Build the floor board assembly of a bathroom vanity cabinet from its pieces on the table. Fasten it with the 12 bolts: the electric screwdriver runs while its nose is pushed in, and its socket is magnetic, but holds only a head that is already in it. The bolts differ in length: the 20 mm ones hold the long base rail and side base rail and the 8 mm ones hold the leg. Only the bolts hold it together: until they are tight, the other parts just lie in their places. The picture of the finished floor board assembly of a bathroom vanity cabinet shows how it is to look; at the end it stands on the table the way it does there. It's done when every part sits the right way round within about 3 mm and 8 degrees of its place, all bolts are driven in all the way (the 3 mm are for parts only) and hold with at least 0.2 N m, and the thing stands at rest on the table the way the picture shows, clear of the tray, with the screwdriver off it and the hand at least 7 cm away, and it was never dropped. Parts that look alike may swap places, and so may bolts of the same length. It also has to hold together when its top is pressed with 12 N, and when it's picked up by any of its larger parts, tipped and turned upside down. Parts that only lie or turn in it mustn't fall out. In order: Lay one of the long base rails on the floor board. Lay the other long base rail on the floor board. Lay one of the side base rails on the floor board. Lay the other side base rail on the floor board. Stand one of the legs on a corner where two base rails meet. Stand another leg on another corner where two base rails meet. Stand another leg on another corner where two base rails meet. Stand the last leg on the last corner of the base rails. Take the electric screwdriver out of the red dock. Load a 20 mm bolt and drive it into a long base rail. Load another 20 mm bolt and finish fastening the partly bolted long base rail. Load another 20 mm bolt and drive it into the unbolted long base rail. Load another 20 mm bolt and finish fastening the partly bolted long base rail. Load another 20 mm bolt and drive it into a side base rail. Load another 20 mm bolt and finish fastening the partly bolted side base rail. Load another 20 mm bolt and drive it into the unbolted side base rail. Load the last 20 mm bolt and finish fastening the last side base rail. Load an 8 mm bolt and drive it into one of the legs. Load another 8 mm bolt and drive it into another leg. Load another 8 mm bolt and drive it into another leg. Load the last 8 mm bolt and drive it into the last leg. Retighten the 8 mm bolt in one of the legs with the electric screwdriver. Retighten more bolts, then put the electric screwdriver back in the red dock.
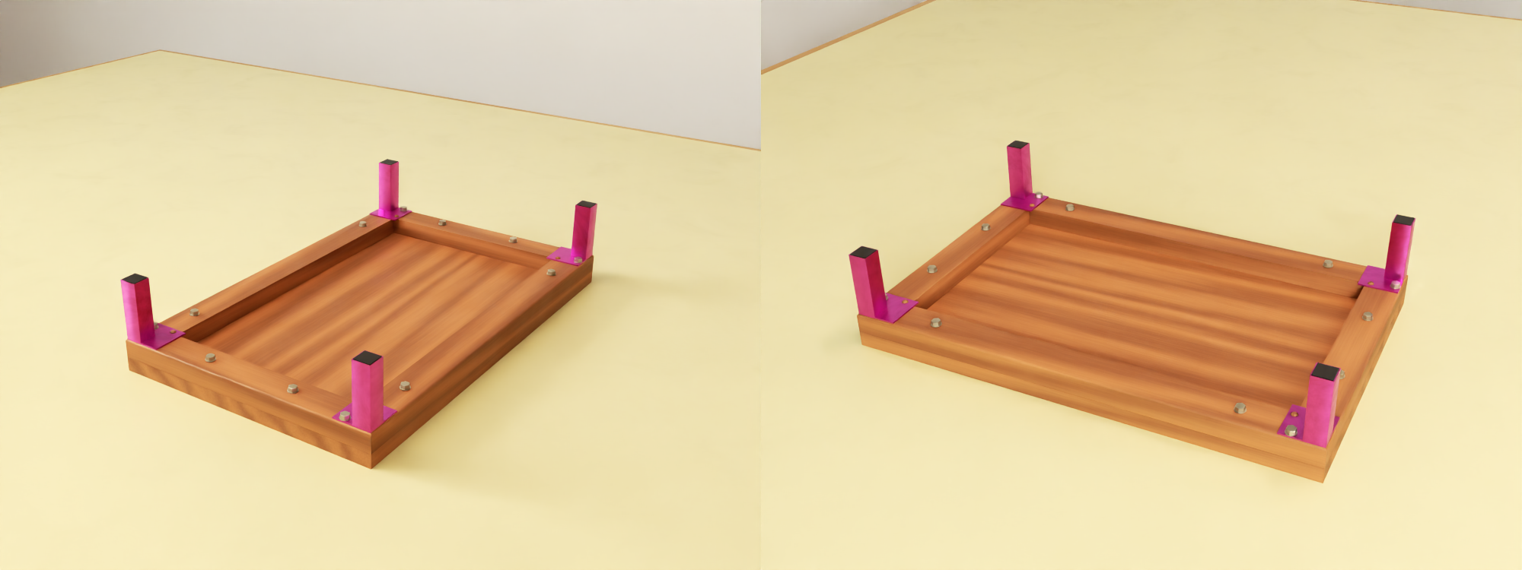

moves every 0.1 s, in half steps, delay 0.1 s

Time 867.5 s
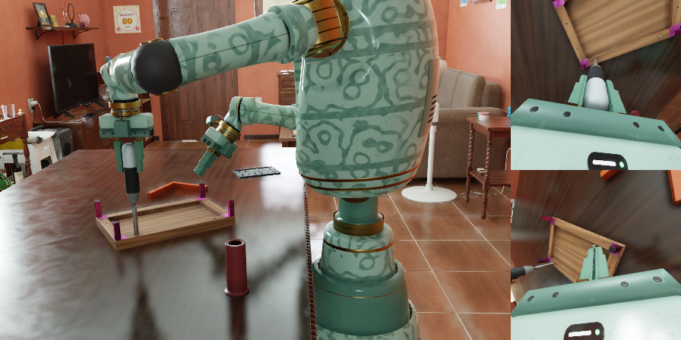C514 R453596608440578484537545581002e544562661 L424574542501600503600499493032e456512478

R475518449543462517500
R477516451543464515500
R478518455542468513500 L501506499
R482528465532476511500 L501500499
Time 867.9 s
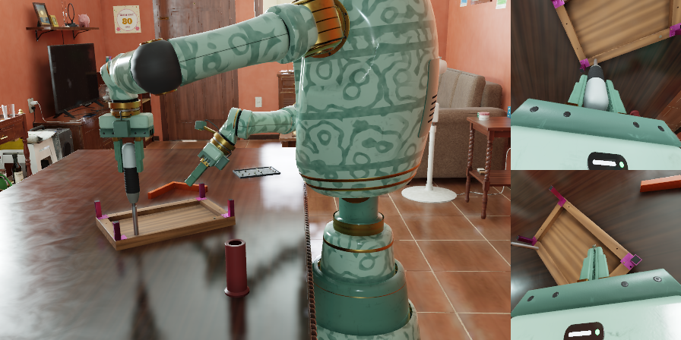C514 R448600596433574491506517598002e535561655 L424574542501600503600499493032e456512478

R488538475520484507500 L501496499
R495544488510492502500
R499546496
R500544500
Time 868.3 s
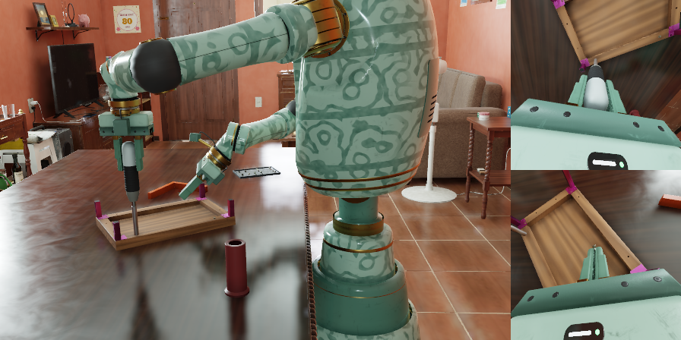C514 R444608591430572495492499600002e530561650 L424573542501600503600499493032e456512478

R501536501 L503504500
R501526501 L503510500
R500516500 L503516500
R500508500
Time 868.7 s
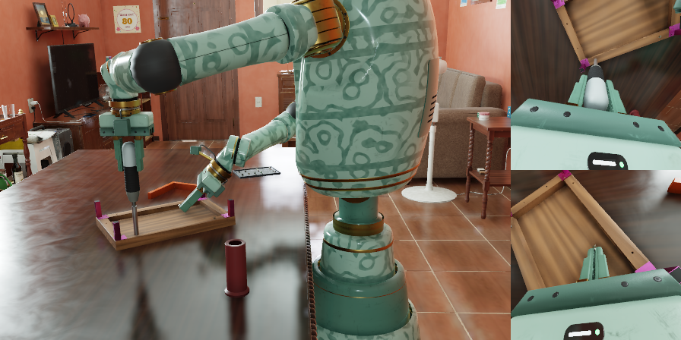C514 R444616591430572495493500600002e530562648 L424574542501600503600500493032e456512478

hold
R501510501
hold
hold
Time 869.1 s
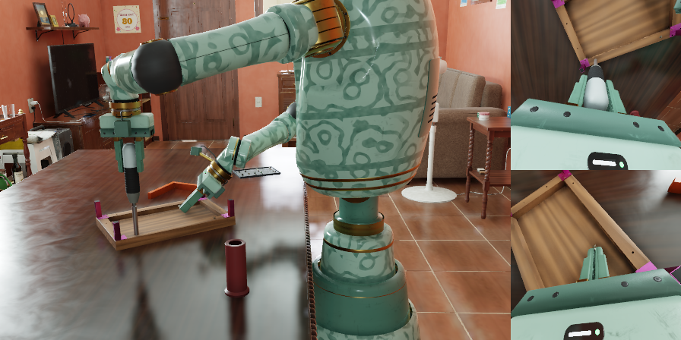C514 R444616591430571495493500600002e531562648 L424574542500600503600500493032e456512478

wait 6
L500488500
L501448501
L504424510503500494500
L506422522505500487500
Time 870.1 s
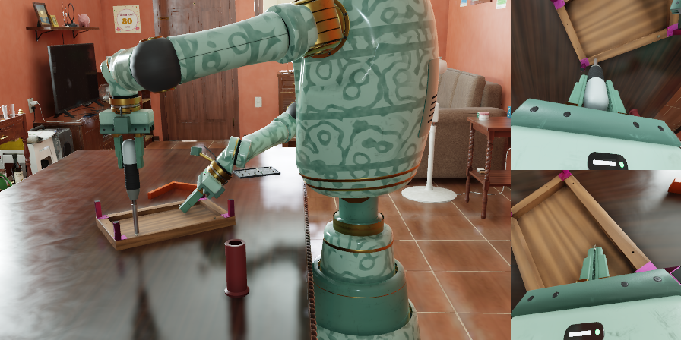C514 R444616591430571495493500600002e531562648 L424570542501600503600499492032e456510478

R501506501 L508446541507500478500
R503498500 L513466564510500466500
R504486502 L515478579515500460500
R503468503 L518486581516500458500
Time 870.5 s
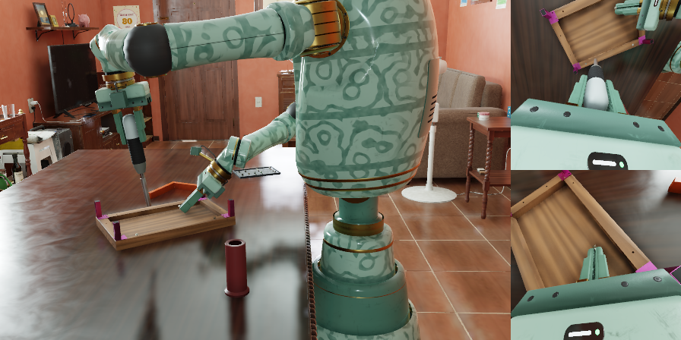C514 R445616591430571495493499600002e531562648 L426558551518598508598483492032e452505485

R501460499500498503500 L517490569513500464500
R503460492500496503500 L512492551510500472500
R509468483498494504500 L506494530508500485500
R517478474498490507500 L502498511
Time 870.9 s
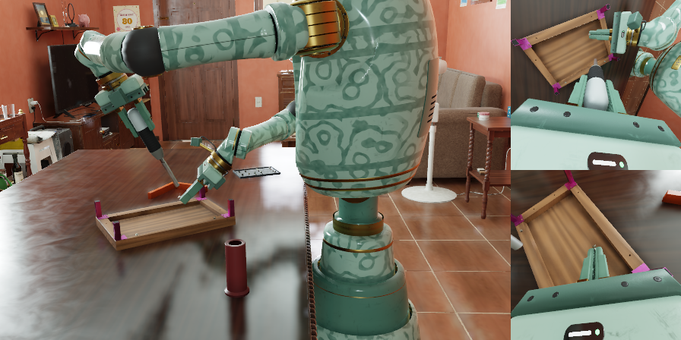C514 R445608590430571494491500600002e530561650 L429556566544588517590457489032e448507499

R521488464498486513500 L504502504501500499500
R526494457497482514500 L507508502
R527498456497480514500 L511516503
R524500459497482514500 L514522503
